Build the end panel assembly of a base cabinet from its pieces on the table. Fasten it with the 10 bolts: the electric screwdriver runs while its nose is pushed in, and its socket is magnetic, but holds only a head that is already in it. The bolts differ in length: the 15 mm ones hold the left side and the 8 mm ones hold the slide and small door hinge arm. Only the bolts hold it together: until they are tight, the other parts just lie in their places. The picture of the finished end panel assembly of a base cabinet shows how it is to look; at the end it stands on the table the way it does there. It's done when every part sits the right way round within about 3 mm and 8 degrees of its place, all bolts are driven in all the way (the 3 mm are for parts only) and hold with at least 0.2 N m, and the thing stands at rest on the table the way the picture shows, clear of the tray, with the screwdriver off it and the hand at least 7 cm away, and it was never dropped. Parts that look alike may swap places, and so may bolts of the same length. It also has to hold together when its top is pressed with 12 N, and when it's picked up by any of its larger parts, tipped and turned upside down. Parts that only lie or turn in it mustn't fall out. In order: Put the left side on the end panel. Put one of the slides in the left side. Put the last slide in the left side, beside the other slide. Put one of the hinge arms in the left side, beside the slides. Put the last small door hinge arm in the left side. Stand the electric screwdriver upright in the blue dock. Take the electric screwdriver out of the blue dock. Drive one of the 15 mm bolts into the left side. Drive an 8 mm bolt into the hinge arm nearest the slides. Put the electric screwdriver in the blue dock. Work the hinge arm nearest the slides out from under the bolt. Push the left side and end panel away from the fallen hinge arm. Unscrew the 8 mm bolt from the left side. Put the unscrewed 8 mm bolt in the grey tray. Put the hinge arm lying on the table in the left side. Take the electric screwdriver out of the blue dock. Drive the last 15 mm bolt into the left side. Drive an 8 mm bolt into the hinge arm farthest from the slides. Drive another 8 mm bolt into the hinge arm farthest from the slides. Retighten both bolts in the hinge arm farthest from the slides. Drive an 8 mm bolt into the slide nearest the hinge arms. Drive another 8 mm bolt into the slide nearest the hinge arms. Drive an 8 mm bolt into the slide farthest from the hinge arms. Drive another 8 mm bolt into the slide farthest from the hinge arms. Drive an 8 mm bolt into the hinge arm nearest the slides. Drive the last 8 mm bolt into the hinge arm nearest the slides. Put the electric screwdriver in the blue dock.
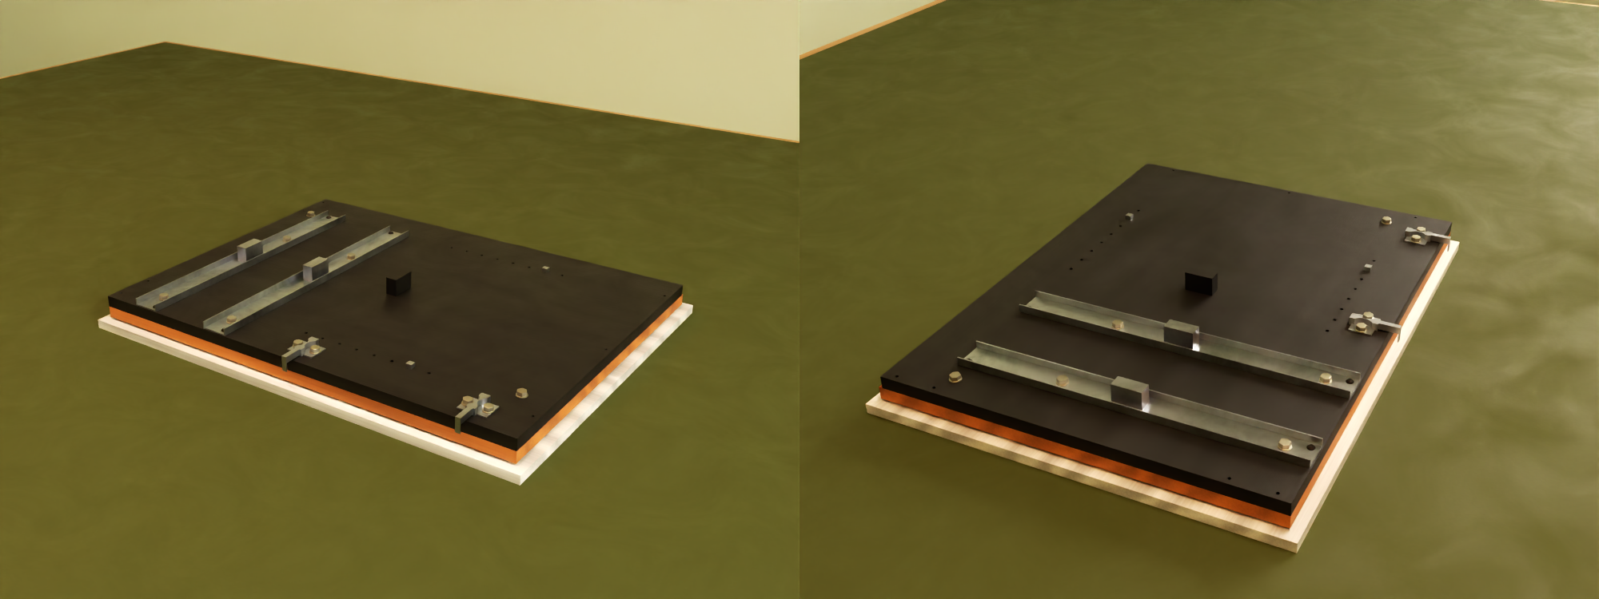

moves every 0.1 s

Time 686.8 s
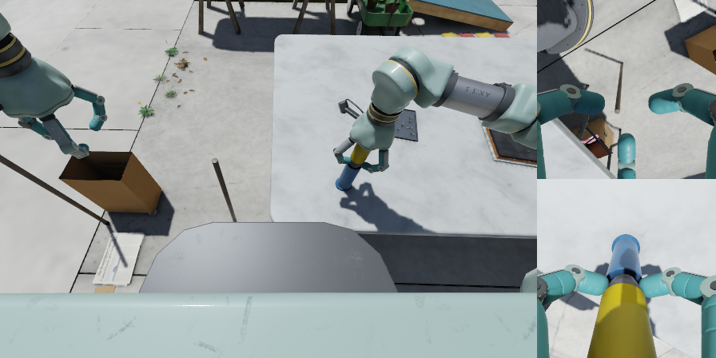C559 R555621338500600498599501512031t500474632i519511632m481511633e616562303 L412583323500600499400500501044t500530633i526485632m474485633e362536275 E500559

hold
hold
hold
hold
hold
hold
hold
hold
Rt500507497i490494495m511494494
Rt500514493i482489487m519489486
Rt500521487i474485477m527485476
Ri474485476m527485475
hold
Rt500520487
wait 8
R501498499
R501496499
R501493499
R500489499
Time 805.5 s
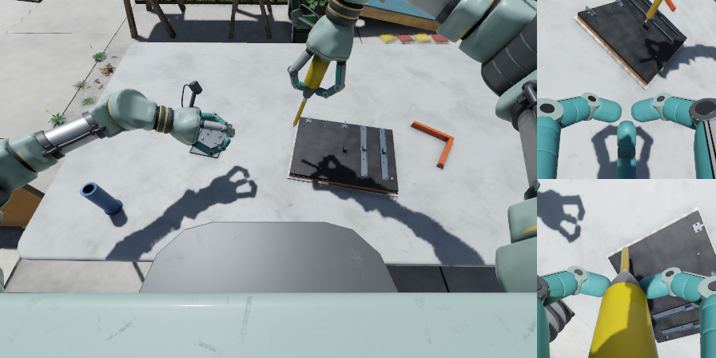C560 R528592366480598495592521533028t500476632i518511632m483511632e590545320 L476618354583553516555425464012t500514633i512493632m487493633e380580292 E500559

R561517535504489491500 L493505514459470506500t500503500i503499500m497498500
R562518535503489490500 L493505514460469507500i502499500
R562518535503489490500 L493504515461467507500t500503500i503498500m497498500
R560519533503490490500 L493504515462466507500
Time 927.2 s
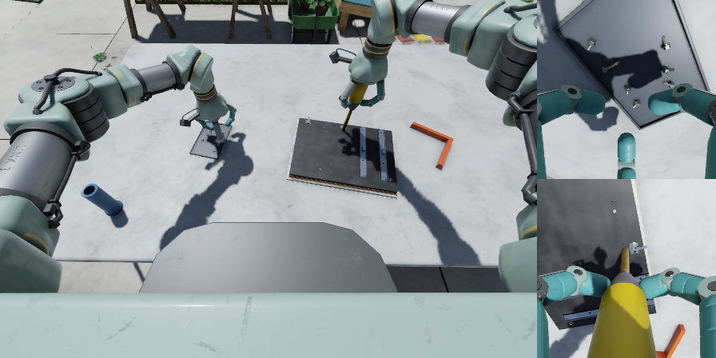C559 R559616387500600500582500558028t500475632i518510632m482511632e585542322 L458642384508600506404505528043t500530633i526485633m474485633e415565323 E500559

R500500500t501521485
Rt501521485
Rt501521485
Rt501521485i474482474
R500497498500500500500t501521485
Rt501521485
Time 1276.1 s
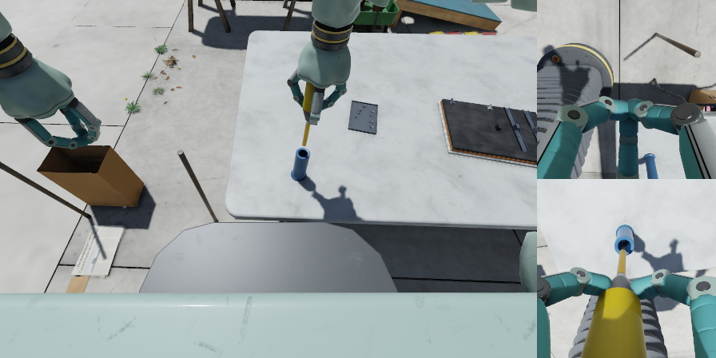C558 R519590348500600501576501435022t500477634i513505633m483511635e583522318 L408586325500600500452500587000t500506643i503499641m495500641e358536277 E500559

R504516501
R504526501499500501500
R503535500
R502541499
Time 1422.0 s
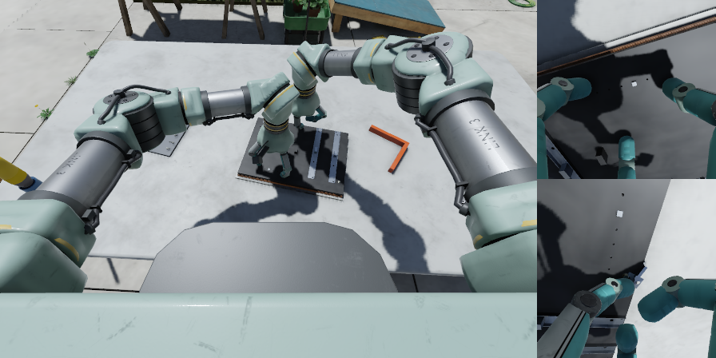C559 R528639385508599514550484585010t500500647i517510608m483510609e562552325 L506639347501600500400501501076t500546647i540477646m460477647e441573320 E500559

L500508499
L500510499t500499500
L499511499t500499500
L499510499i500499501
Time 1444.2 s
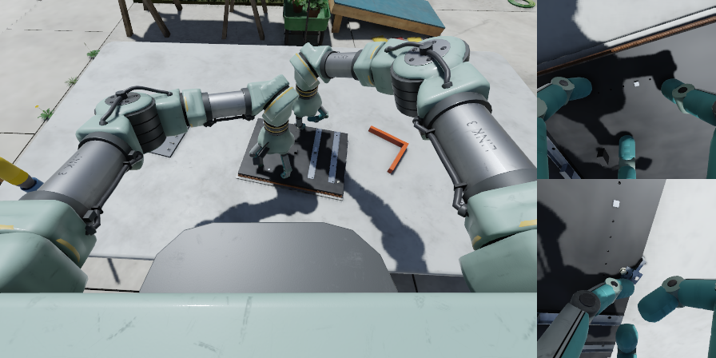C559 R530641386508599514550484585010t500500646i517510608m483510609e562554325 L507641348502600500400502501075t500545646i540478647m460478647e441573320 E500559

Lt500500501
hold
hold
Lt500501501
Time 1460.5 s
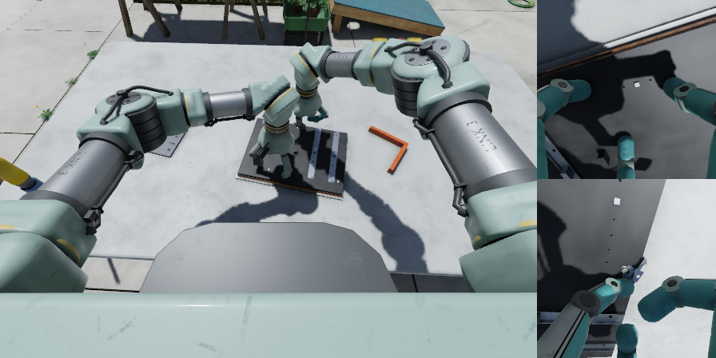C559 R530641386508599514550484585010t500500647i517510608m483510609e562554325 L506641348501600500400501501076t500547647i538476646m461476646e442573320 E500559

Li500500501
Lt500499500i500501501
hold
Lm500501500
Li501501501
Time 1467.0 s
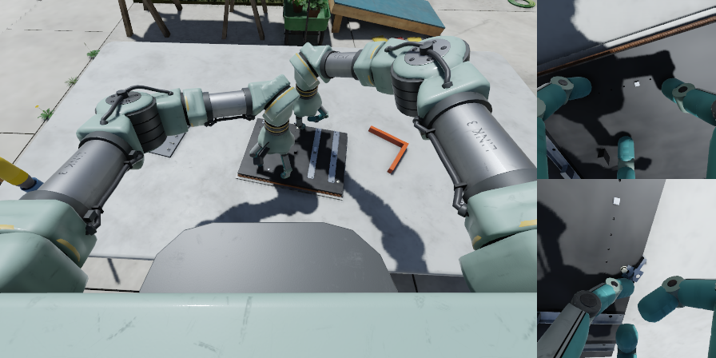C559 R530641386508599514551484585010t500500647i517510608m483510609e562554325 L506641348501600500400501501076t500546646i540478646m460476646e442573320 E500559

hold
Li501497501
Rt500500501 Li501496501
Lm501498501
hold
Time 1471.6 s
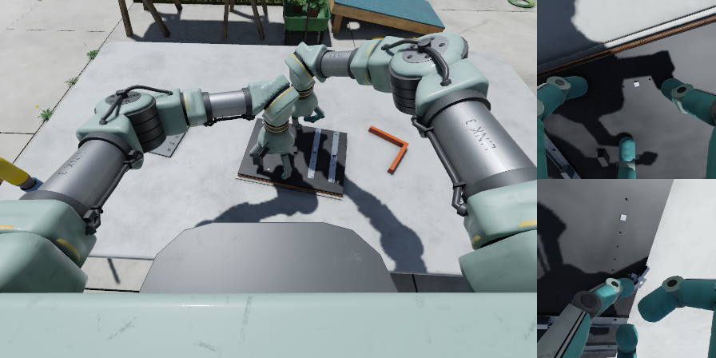C559 R526640385508599514551484585010t500500647i517510608m483510609e561553325 L506641348501600500400501501079t500545647i543475647m458477647e441573320 E500559

L498510498
Li496505500m505503500
R501499500 L498509498t500497500i496505500
R502500500 Lt500498500i495505500
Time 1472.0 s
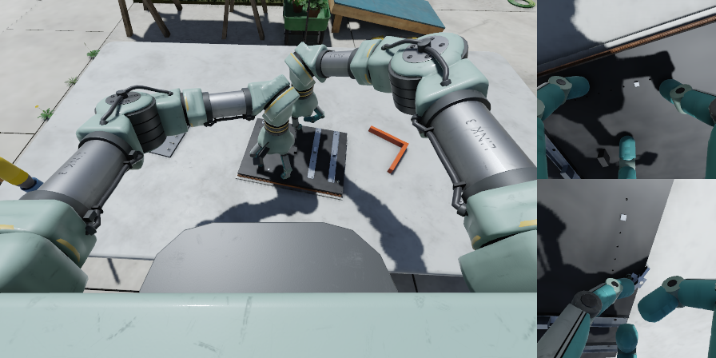C559 R526640385508599514551484585010t500500647i517510608m483510609e561553325 L506641348501600500400501501076t500544647i542476647m459478647e442573320 E500559

R502500500
R502500500 Lt500499500m504502500
Li494504500m504501500
Lt500499500
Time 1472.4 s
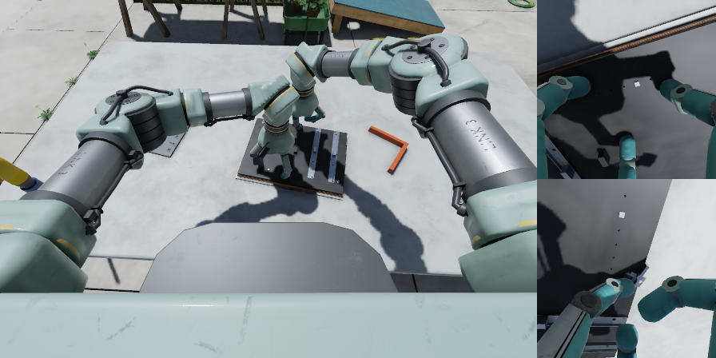C559 R527640385508599514551484585010t500500647i517510608m483510609e561553325 L506641348501600500400501501075t500544646i542477647m460478647e441573320 E500559

hold
Lt500500501
Li493504500m504500500
Lt500501501
Lt500501500
Lt500502500m503499500
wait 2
Lt500502501i493502500
R501499500 Lm502498501
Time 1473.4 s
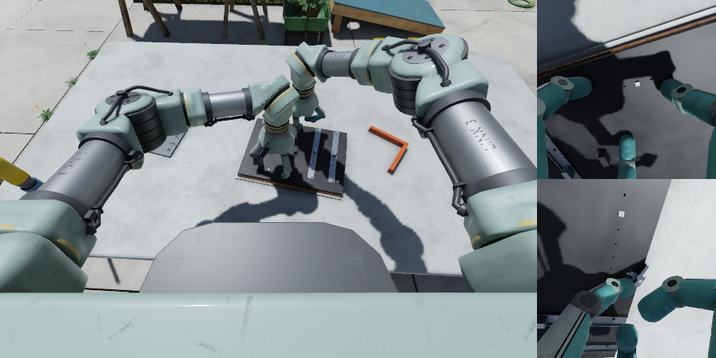C559 R527640385508599514551484585010t500500647i517510608m483510609e561553325 L507641348501600499400501501074t500545646i540478646m461479646e442573320 E500559

R501500501 Lt500503501
Lm502497501
R501501501
R501501501 Lt500504500i494501500m501497500
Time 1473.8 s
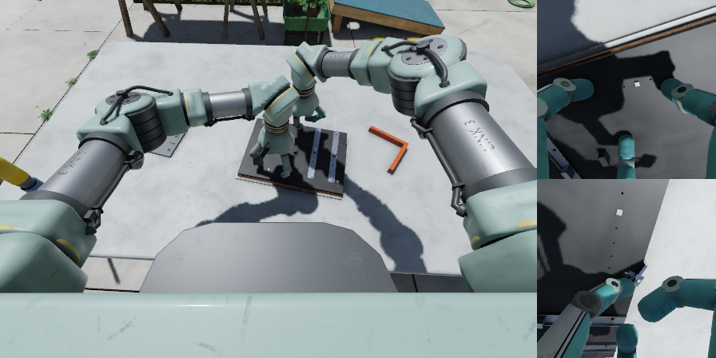C559 R527640386508599514551484585010t500500647i517510608m483510609e560553325 L507641348501600500400501501072t500545647i538479646m462478647e442573321 E500559

hold
Li497500500
Rt500500499 Lm500497501
Li498500501
L498509498t500504501i499499501
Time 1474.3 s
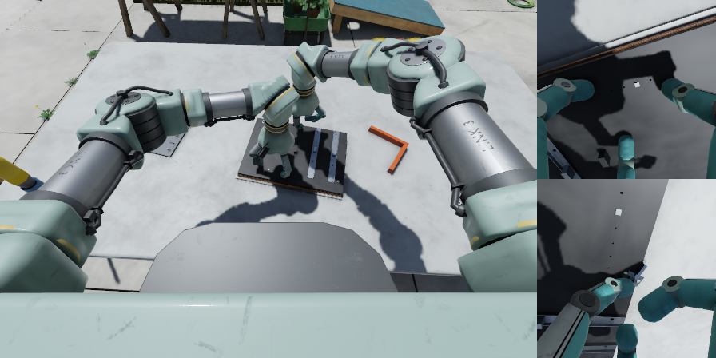C559 R528640386508599514551484585010t500500647i517510608m483510609e560554325 L507641348501600500400501501073t500546646i537478646m461477646e442573321 E500559

Rt500501500
R500500501 Li500499501m499497501
Lt500503501i501499501
Li501499501m499499500
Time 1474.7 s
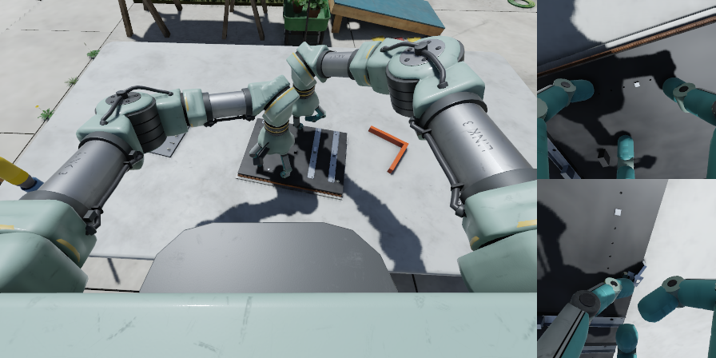C559 R528640386508599514551484585010t500500647i517510608m483510609e560554325 L507641348501600500400501501074t500547647i537478646m461476647e442573321 E500559

Li502498501
R501501500 Lm498499500
Lt500501501i503498502
Lm498499501
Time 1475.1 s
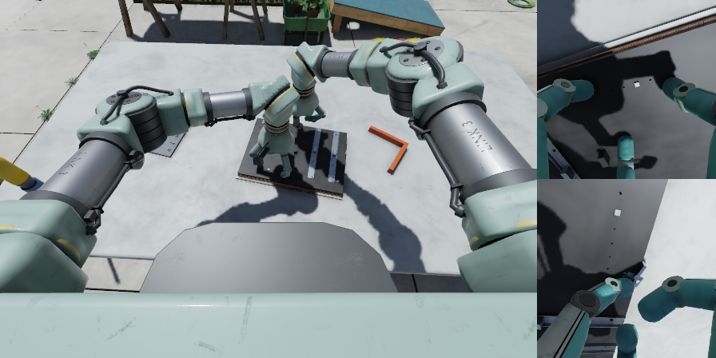C559 R528640386508599514551484585010t500500647i517510608m483510609e560554325 L506641348501600500400501501074t500547647i537478646m461476646e442573321 E500559

R501500500 Li504497502
Lt500501500i505497501
Lm497500501
Li506497501
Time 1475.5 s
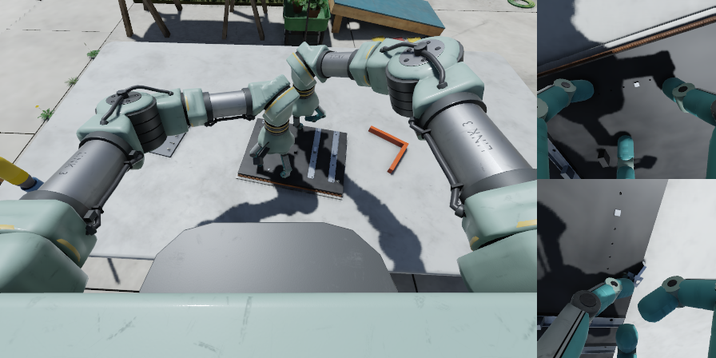C559 R528640386508599514551484585010t500500647i517510608m483510609e560554325 L507641348501600500400501501074t500547647i537478646m461476647e442573321 E500559

R501501501 Li507497501
hold
Li508496501
Rt500502499
Li509496501m496500500
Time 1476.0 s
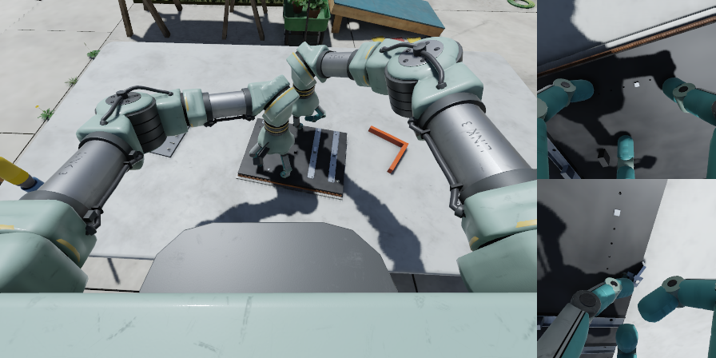C559 R528640386508599514551484585010t500500647i517510608m483510609e560554325 L507641348501600500400501501074t500547647i537478646m461476647e442573321 E500559

Lt500500501
Li510496502m496501501
Lm496501501
hold
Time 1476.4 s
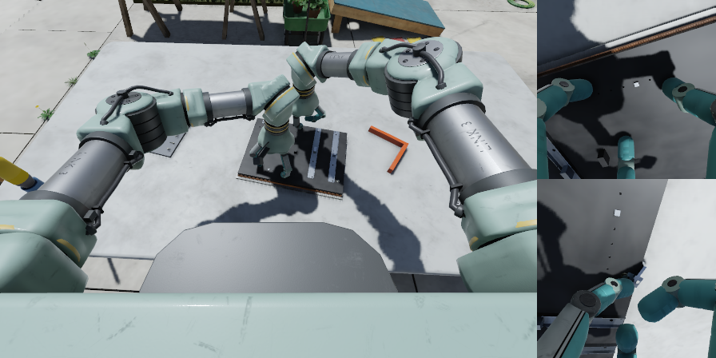C559 R528640386508599514551484585010t500500647i517510608m483510609e560554325 L506641348501600500400501501075t500546647i538477646m460476646e442573321 E500559

Li510496502
hold
Lt500500499i511496501
Li511495501
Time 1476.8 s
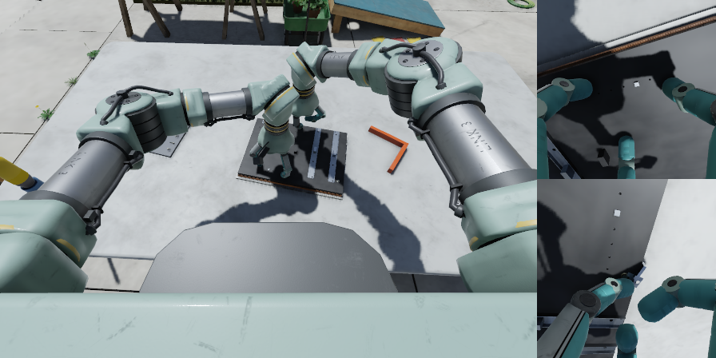C559 R528641386508599514551484585010t500500647i517510608m483510609e560554325 L507641348502600500400502501075t500547647i539477647m460477647e442573321 E500559

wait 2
Li511495501
Rt500502500
Lt500499501
hold
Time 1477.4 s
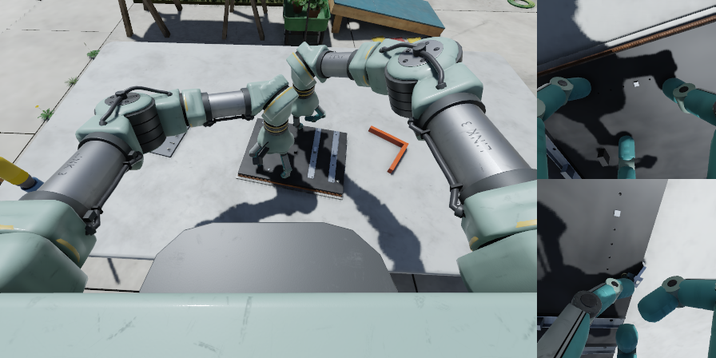C559 R528640386508599514551484585010t500500647i517510608m483510609e560554325 L507641348502600500400502501076t500546646i540477646m460477647e441573321 E500559

hold
Li509496501m497501500
Rt500501499
R501500500
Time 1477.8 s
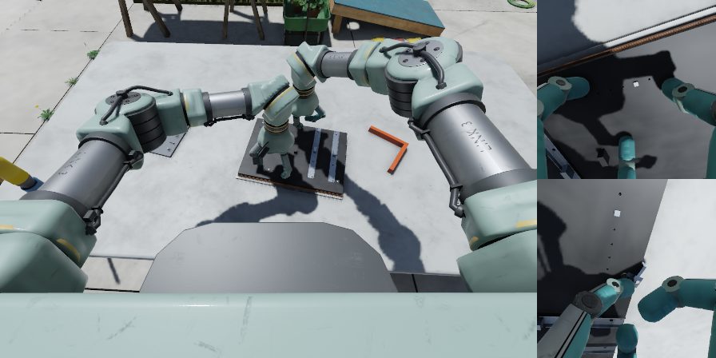C559 R528640386508599514551484585010t500500647i517510608m483510609e560554325 L506641348502600500400502501077t500546647i541476646m459477647e442573321 E500559

Li508497501
Li507497501
R502500500 Lm498501500
hold
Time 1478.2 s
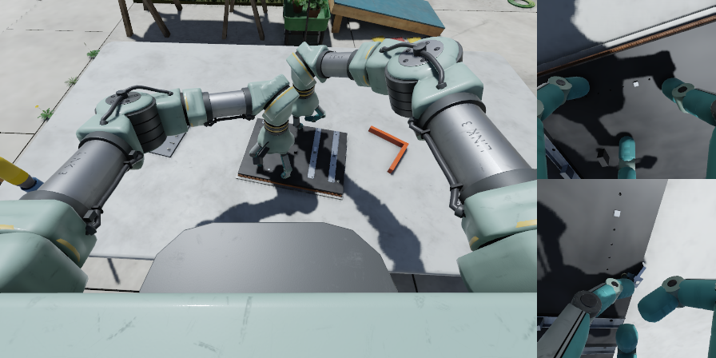C559 R528640386508599514550484585010t500501647i517510608m483510609e560554325 L506641348501600499400501501077t500546647i541476646m459477646e442573321 E500559

Lm499500501
R501500500 Li506498502
hold
Rt500500499 Li505498502
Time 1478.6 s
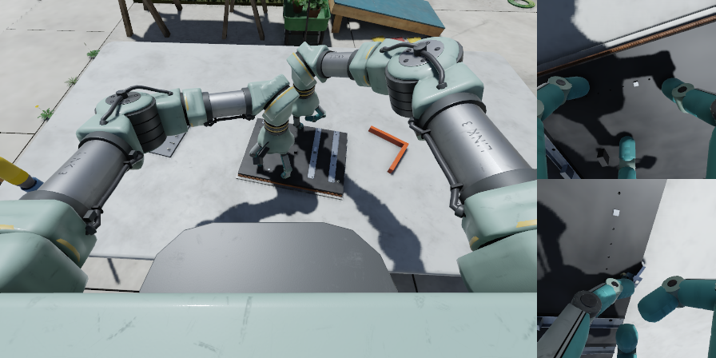C559 R528641386508599514551484585010t500500647i517510608m483510609e560554325 L507641348501600500400501501078t500546647i542476646m459477647e442573321 E500559

R501501500
Lm500500501
Rt500501500 Lm501500500
R501500500 Li504498501
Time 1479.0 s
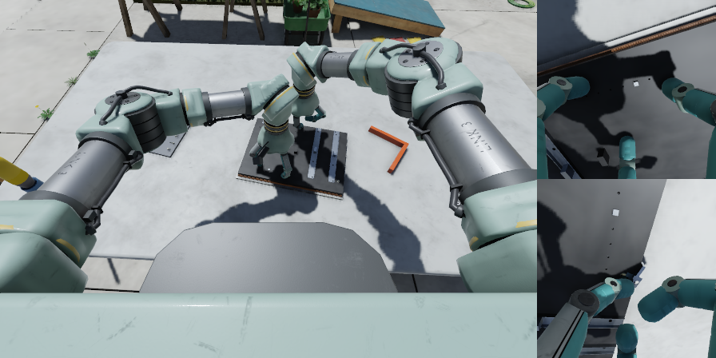C559 R528641386508599514551484585010t500500646i517510608m483510609e560554325 L507641348502600499400502501077t500546647i541476647m459477647e441573321 E500559

hold
Li504499501
Li503499501
Lm502499500
Rt500501500
Li502499501
hold
Li502500501
Lm503499500
Li501500501
hold
hold
Li500501501
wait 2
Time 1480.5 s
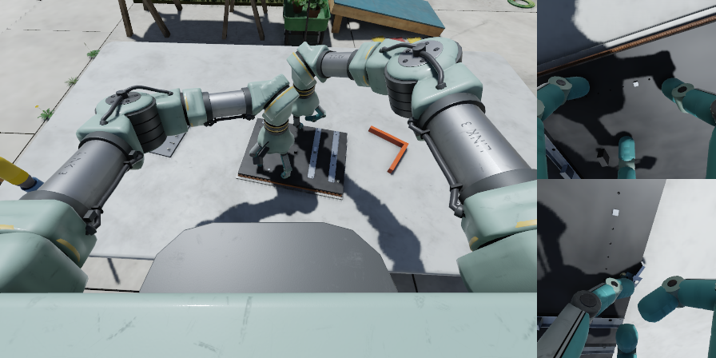C559 R528640387508599514551484585010t500500647i517510608m483510609e560554325 L506641348502600499400502501077t500546647i541476647m460477646e442573321 E500559

Lt500500499i499501501
Lm503499501
hold
Li499501501
Li498501501
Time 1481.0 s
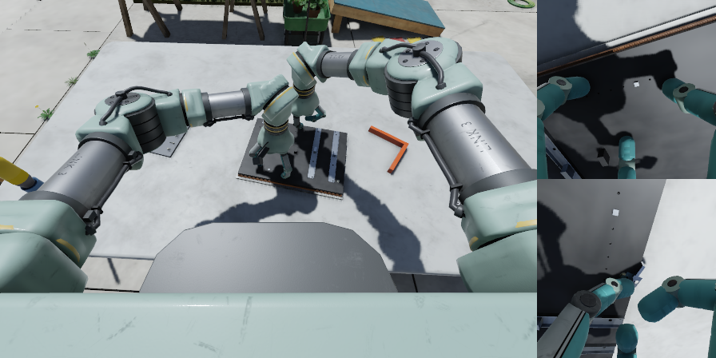C559 R528640387508599514551484585010t500500647i517510608m483510609e560554325 L507641348502600500400502501077t500546646i541477646m460477646e441573321 E500559

Lt500500501
hold
hold
R500500499t500499501
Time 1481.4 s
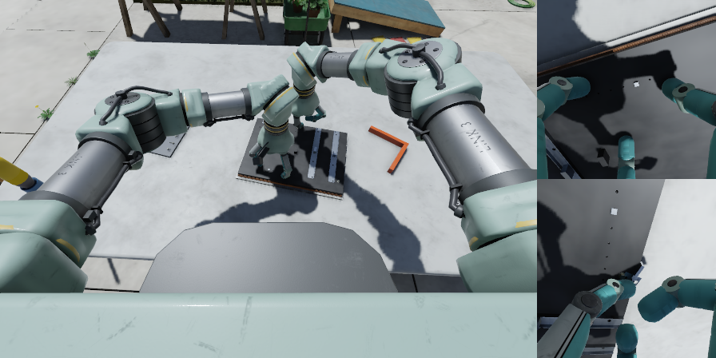C559 R528641387508599514551484585011t500502646i517510608m483510609e560554325 L507641348502600500400502501076t500546646i541477647m460477647e441573320 E500559

Rt500498501 Li498501501
hold
Li497501501m502500500
Rt500498501
hold
Rt500497502
hold
R501501500 Li496501501
Lt500500501
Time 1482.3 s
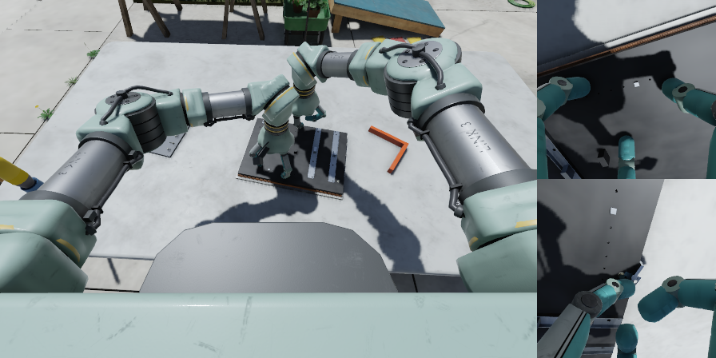C559 R528641387508599514551484585011t500501646i517510608m483510609e560555325 L507641348502600499400502501076t500546646i541477647m460477647e441573320 E500559

Rt500497502
R500501499 Li497502500
Rt500497501
R500502499t500496501 Li497502500
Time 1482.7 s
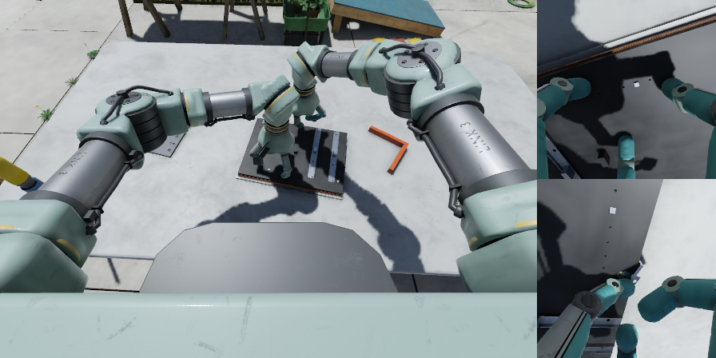C559 R528641387508599514550484585010t500501647i517510608m483510609e560555325 L507641348501600499400501501076t500546647i540477647m461477647e442573321 E500559

R500502500
hold
hold
Rt500497502 Lm501500500
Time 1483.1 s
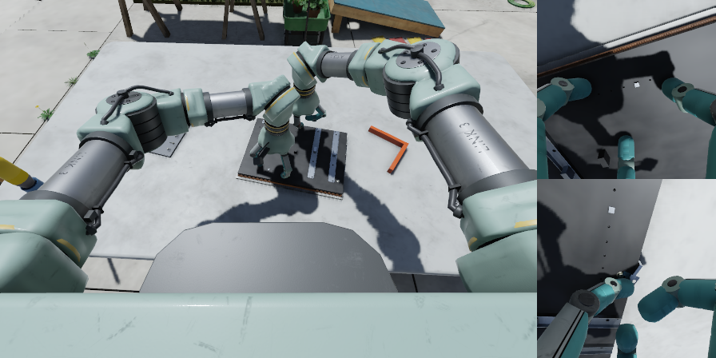C559 R528641387508599514550484585010t500500646i517510608m483510609e559555325 L506641348501600500400501501075t500546647i539477646m461477646e442573321 E500559

R500502499
hold
R501502500
Rt500497503
R501502499 Lt500500499
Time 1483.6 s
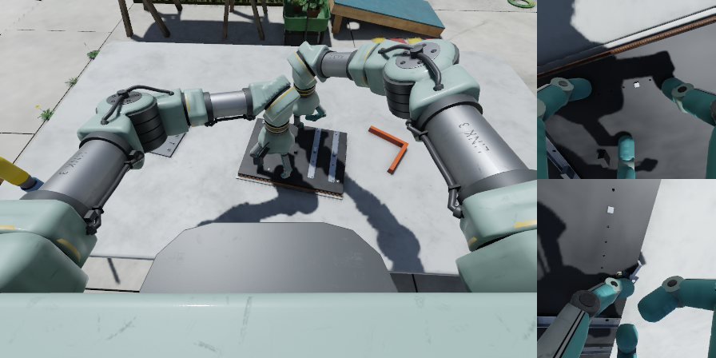C559 R528641388508599514551484585010t500500647i517510608m483510609e559555325 L506641348501600500400501501075t500546647i539477646m461477646e442573321 E500559

Lm500500501
Li499501501
Rt500496502 Lm500500501
Lt500500501
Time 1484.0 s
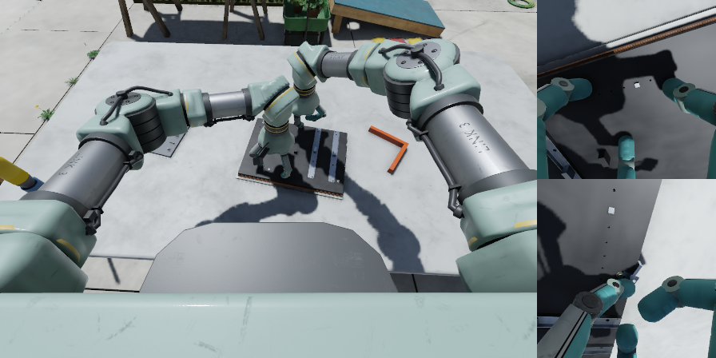C559 R528641387508599514550484585011t500501647i517510608m483510609e559555325 L507641348502600500400502501075t500546646i539477646m461477646e442573321 E500559

R501503500
Rt500495502
R501502499 Lt500500501i500500501
hold
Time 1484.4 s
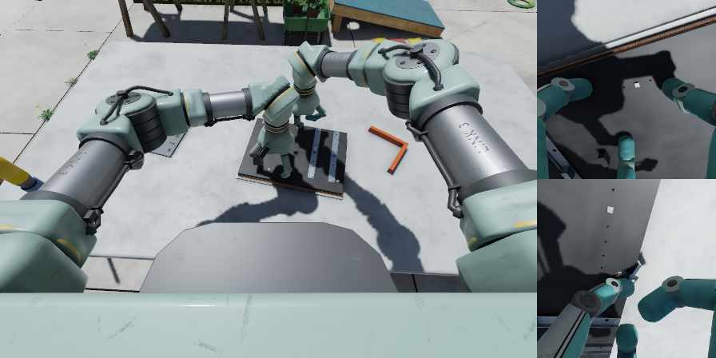C559 R528641388508599514551484585010t500500647i517510608m483510609e559555325 L507641348501600500400501501075t500546647i539477646m461477647e442573321 E500559

hold
Lm499500500
hold
Li501500501
R500502499 Lm499500501
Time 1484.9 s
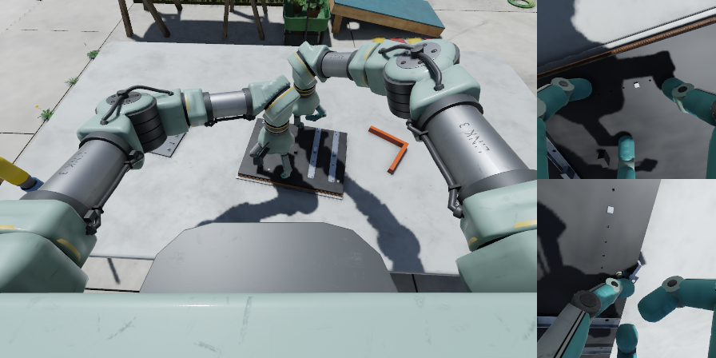C559 R528641388508599514550484585010t500500646i517510608m483510609e559555325 L507641348501600499400501501075t500546647i539477647m460477646e442573321 E500559

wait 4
Lt500499500i502500501
hold
hold
Li502499501
L498509498m498500501
hold
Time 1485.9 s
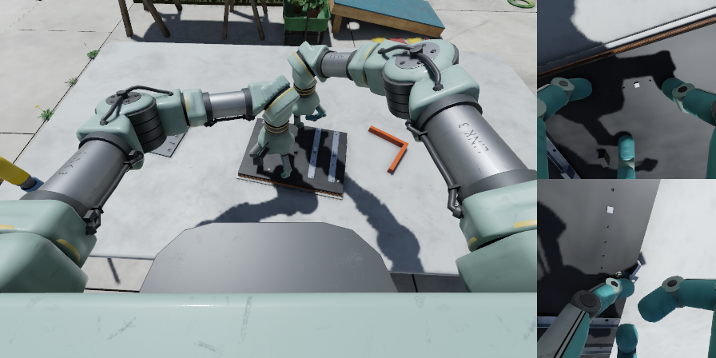C559 R528641388508599514551484585010t500500646i517510608m483510609e559555325 L507641348501600500400501501075t500546647i539477647m461477647e442573321 E500559

hold
hold
Li503499501
Rt500495503
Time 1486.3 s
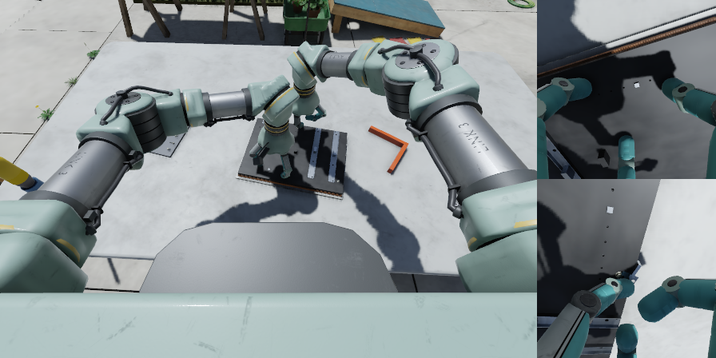C559 R528641388508599514551484585010t500500646i517510608m483510609e559555325 L507641348501600500400501501075t500546647i539477647m460477647e442573321 E500559

Lm498500500
hold
Rt500496502
hold
hold
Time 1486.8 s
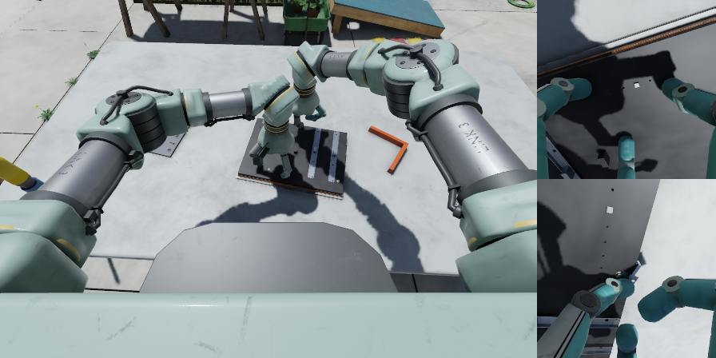C559 R528641388508599514551484585010t500500647i517510608m483510609e559555325 L506641348501600499400501501075t500546647i539477647m460477646e442573321 E500559

hold
hold
Rt500495503 Li504499501m498500501
hold
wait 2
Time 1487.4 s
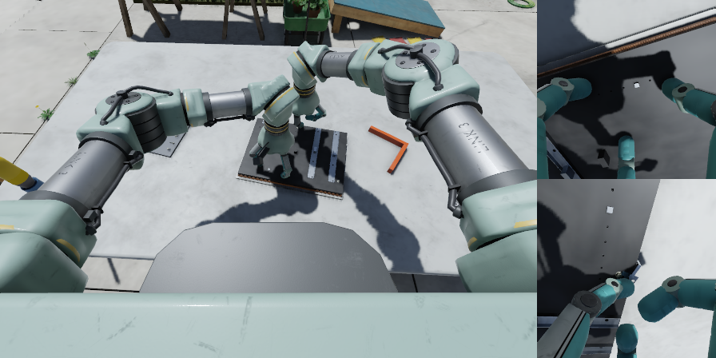C559 R528641388508599514551484585010t500500647i517510608m483510609e559555325 L506641348501600500400501501075t500546647i539477647m460477647e442573321 E500559

hold
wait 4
Li505499501m497500501
hold
hold
